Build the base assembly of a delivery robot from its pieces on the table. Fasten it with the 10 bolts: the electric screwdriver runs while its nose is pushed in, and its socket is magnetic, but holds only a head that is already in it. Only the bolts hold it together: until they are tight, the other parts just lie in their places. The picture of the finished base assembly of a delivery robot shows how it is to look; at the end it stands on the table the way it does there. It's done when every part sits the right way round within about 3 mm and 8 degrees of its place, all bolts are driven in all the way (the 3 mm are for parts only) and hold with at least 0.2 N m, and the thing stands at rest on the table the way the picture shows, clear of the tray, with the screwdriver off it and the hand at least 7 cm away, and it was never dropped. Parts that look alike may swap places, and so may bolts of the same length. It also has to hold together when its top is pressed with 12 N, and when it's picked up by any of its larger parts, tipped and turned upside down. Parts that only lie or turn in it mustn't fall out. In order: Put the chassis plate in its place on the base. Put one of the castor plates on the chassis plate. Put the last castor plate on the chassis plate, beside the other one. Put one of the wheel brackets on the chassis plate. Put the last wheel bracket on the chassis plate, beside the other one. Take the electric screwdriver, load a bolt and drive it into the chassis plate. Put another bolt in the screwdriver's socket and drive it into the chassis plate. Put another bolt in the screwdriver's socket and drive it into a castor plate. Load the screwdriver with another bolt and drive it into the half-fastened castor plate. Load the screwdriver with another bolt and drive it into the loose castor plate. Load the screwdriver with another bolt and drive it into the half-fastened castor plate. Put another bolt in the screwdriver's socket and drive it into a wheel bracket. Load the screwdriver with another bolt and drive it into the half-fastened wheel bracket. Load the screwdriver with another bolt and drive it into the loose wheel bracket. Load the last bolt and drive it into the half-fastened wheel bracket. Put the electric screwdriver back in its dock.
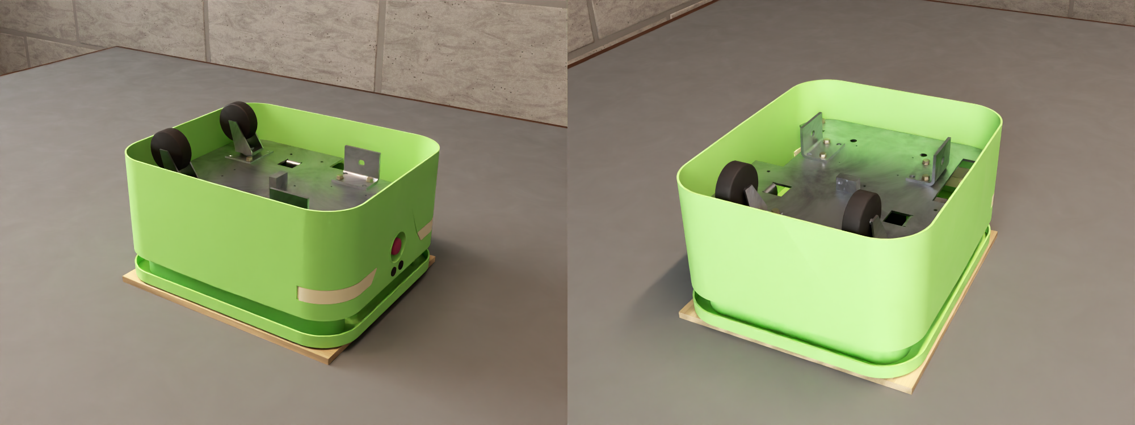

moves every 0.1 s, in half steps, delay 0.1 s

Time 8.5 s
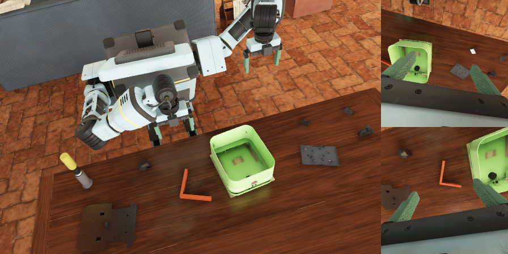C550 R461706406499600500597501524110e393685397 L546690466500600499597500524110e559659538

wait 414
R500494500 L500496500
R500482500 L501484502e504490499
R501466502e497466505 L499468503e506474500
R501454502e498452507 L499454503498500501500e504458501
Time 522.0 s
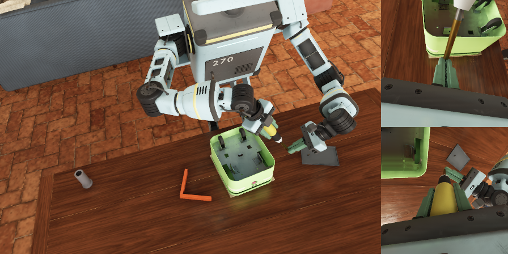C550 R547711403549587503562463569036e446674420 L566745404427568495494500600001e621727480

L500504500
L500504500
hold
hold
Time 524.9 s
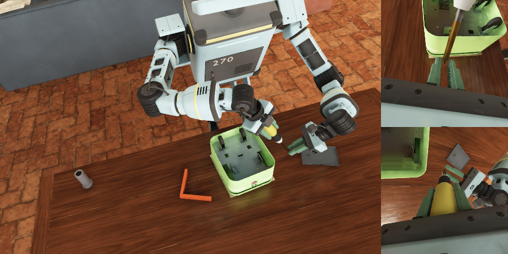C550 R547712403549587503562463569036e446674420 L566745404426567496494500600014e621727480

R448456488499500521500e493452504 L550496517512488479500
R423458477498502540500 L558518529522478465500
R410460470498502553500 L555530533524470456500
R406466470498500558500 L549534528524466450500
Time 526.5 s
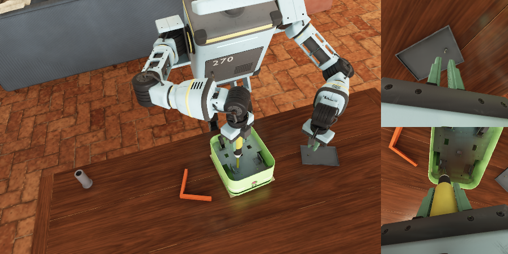C550 R515712392500600500573501569036e444662421 L597767421500600500433500574014e633724488

hold
hold
hold
hold
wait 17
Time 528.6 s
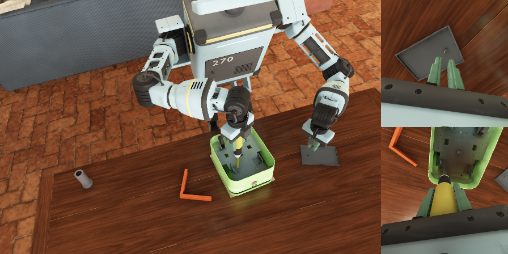C550 R515712392500600500573501569036e444662421 L597767421500600500433500574014e633724488

hold
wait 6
R500500500 L500504500500500500496
R499508498 L500518500
R499516496 L498534501500502500500
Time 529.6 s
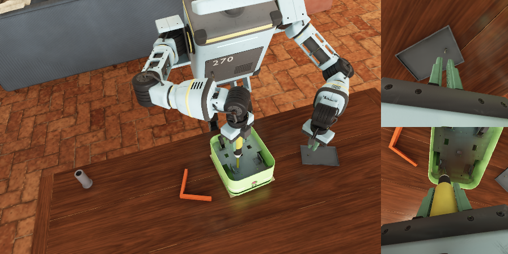C550 R515712392500600500573501569036e444663421 L597768421500600500433500574010e633724488

R499518498 L498540501
R499516498 L500538500
R500512500 L500530500
R500510500 L500522500
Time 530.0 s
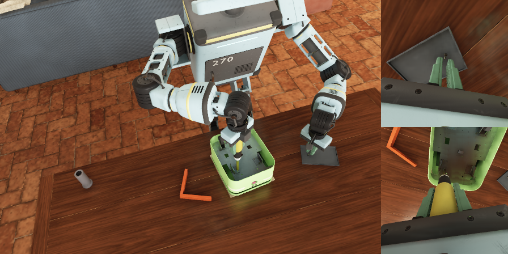C550 R515717391500600500573501569036e444665421 L596776421500600501434500575010e631727489

R500508500 L501514502
R500506500
R500504500 L500502500
L500502500499500498490
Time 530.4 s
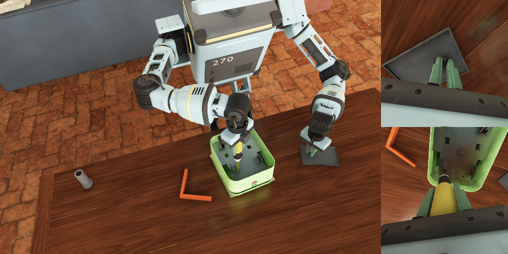C550 R515718391500600500573501569036e444666421 L596779421500600500434500575010e631728490

hold
hold
hold
hold
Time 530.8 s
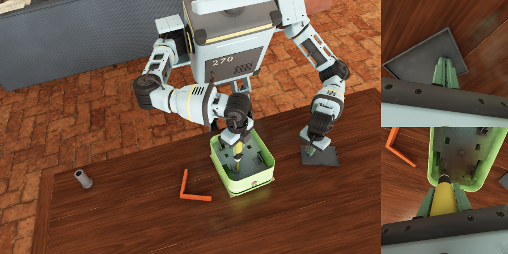C550 R515718391500600499573501569036e444666421 L596779421501600500434500575002e630728490

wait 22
R503502501
R505502503
R505502503
hold
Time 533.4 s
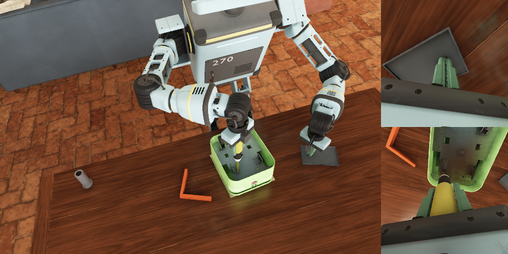C550 R515718391499600499573501569036e444666421 L596779421501600500434501575002e631728490

hold
R497498499
hold
hold
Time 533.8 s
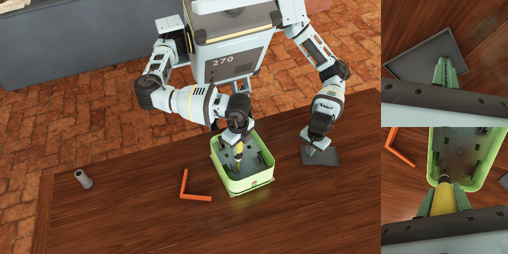C550 R515719391500600500573501569036e444666421 L596779421501600500434500575002e631728490

hold
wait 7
R501500497
R503506495
R501508497
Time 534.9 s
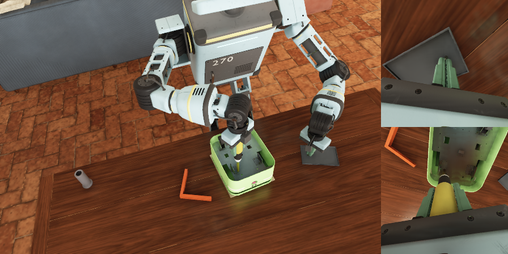C550 R515719391500600500573500569036e444666421 L596779421501600500434501575002e631728490

R498504507
hold
R497504499
R500502494
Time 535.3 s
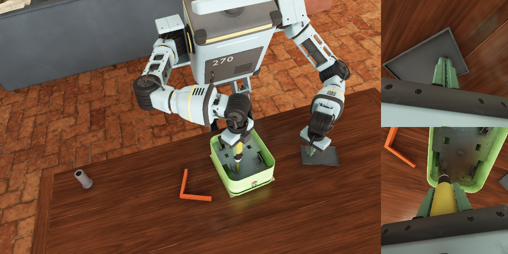C550 R515720392500600499573501569036e444666421 L596779421501600500434501575002e631728490

R501502497
R501504502
R501506502
R500510500
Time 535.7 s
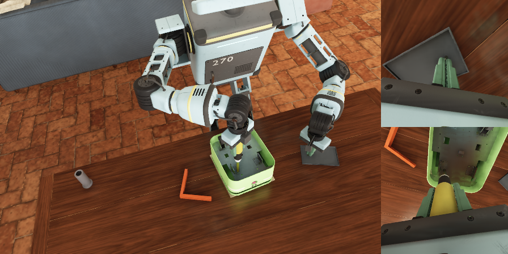C550 R515720391499600499573501569036e444667421 L596779421501600500434501575002e631728490

R500514500
R500512500
R500510500
R499510498
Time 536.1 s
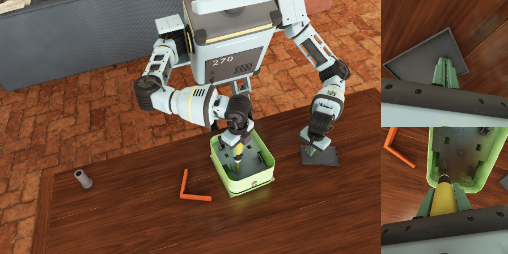C550 R515720392499600499573501569036e444667421 L596779421501600500434501575002e631728490

hold
hold
R501510497
R501510497500502500500
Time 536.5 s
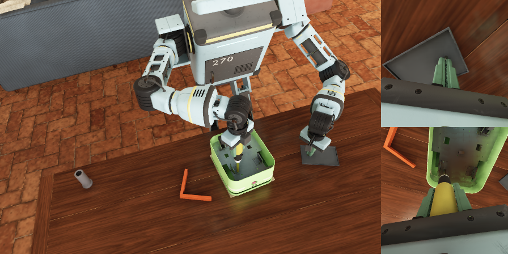C550 R515721391499600500573501569036e444667421 L596779421501600500434501575002e631728490

R502510499
hold
R501510502
hold
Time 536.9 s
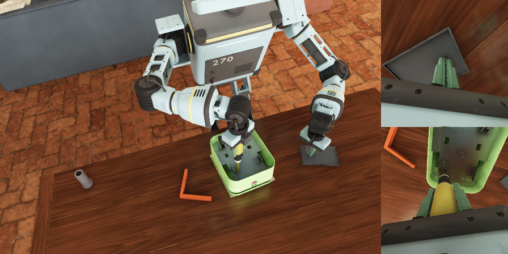C550 R515721391499600500573501568036e445667421 L596779421501600500434501575002e631728490

R498510501
hold
R497510499
R499510496500502500500
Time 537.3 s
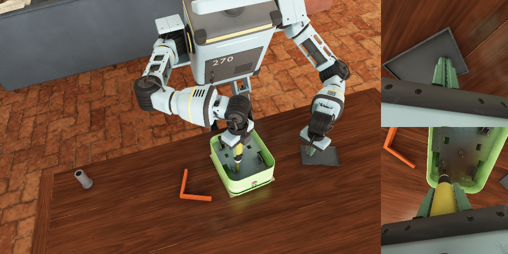C550 R515721392500600499573501568036e444667421 L596779421501600500434501575002e631728490

R501510496
R503510497
R504510499
R503510501e498498501
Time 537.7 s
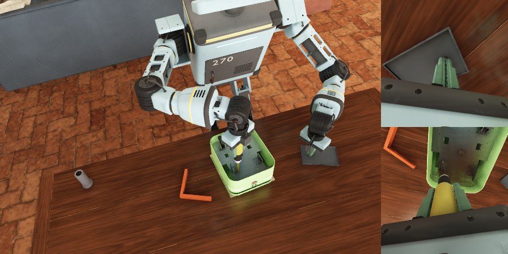C550 R515721391499600500574501567036e445668421 L596779421501600500434501575002e631728490

R501510502
R499510503
R496510501501502497500
R496510499
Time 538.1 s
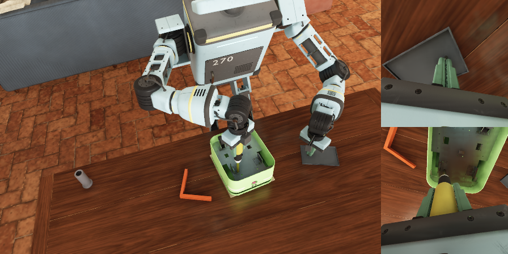C550 R515721392499600499574501567036e444667421 L596779421501600500434501575002e630728490

R497510497
R499510496
R501510497
R502510499
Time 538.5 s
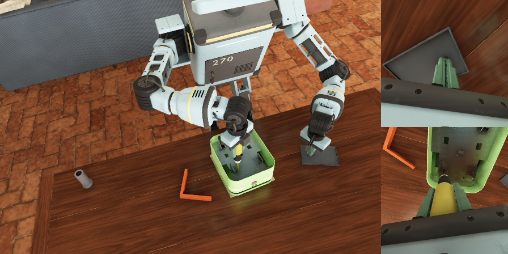C550 R515721391500600500574500567036e444667421 L596779421501600500434501575002e631728490

R502510499
hold
R500510500500502500500
hold
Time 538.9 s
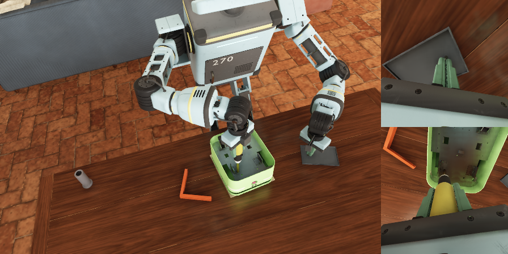C550 R515721391499600500575501567036e444667421 L596779421501600500434501575002e630728490

hold
hold
R499498498
R499498498500500500500
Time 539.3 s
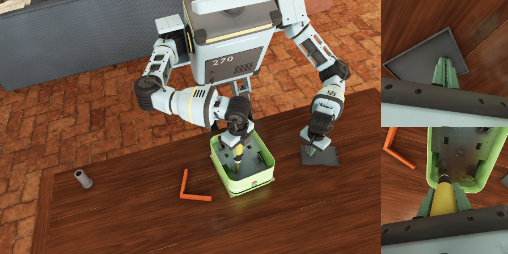C550 R515721391499600500575501566036e444667421 L596779421501600500434501575002e630728490

hold
R500506500
hold
hold
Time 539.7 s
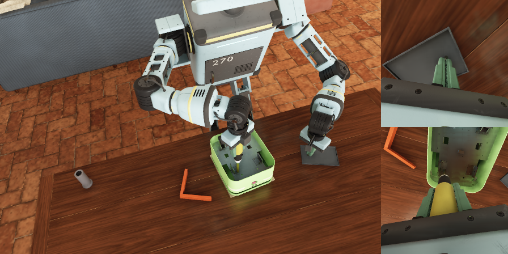C550 R515721391499600500575501567036e444667421 L596779421501600500434501575002e631728490

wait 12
R500498500 L500494500
R500482500 L499480498
R500464500 L492460494499504504500
R500442500 L480444490499512515500
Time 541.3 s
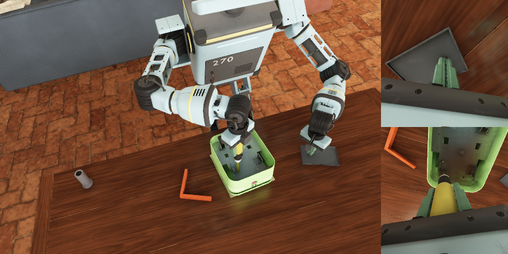C550 R515719391499600500575501567036e444667421 L596776421500600500434500575002e631728490

R503436501 L467440481498520526500
R507428502501500496500 L454450475495528537500
R522434510500500487500e502472506 L449464473492534545500
R550460519500498475500 L450470474488536546500
